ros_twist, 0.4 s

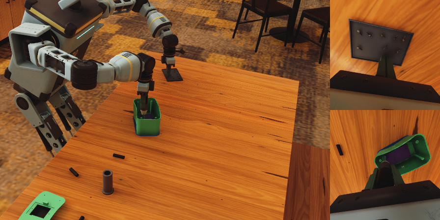R 503 -119 922, 1 0 -100, -23 97 0, 34. L 446 446 782, 0 0 -100, 51 -86 0, 2. Base. Camera 1042 -1597 1923, -24 80 -55, 95 32 6

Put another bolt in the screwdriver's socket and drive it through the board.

right_twist: {linear: {x: 0.000, y: 0.001, z: -0.001}, angular: {x: 0.00, y: 0.00, z: 0.00}}
right_gripper: {position: 0.000}
left_twist: {linear: {x: 0.003, y: -0.009, z: 0.108}, angular: {x: 0.07, y: -0.06, z: 1.17}}
left_gripper: {position: 0.000}
cmd_vel: {linear: {x: 0.000, y: 0.000}, angular: {z: 0.000}}
